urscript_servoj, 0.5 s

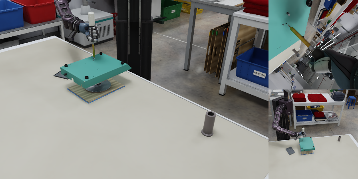R joints 42 57 -62 85 -14 31 -20, 578 -187 267, 95 32 -7, -33 93 -15, 0, tips 29 55 86, 16 31 59, 4 29 59, -8 26 55, -18 25 54. Torso joints 772. Base. Camera 1779 8 705, -86 0 -51, -1 100 1
servoj([0.7298, 0.9998, -1.0781, 1.4832, -0.2447, 0.5415, -0.3563])
rq_move(255)
set_thumb([0.029, 0.055, 0.086])
set_index([0.016, 0.031, 0.059])
set_middle([0.004, 0.029, 0.059])
set_ring([-0.008, 0.026, 0.055])
set_little([-0.018, 0.025, 0.054])
set_torso([0.772])
set_base([0.000, 0.000, 0.0000])

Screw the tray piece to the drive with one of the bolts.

servoj([0.7241, 0.9843, -1.0795, 1.4704, -0.2452, 0.5327, -0.3575])
set_thumb([0.028, 0.059, 0.083])
set_index([0.017, 0.038, 0.047])
set_middle([0.004, 0.039, 0.048])
set_ring([-0.009, 0.037, 0.044])
set_little([-0.019, 0.034, 0.038])
set_base([0.000, 0.000, 0.0001])
